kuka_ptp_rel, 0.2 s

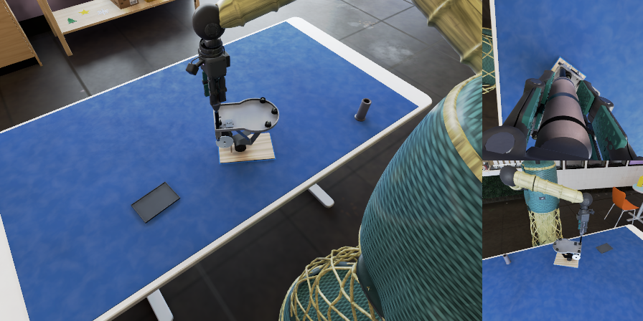R joints 112 -3 69 84 -64 -72 -12, 677 284 341, -1 1 -100, 100 0 -1, 34. Torso joints 731. Base. Camera -41 544 981, 55 -27 -79, -44 -90 0

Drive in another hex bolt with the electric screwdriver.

GRIP(0.0)
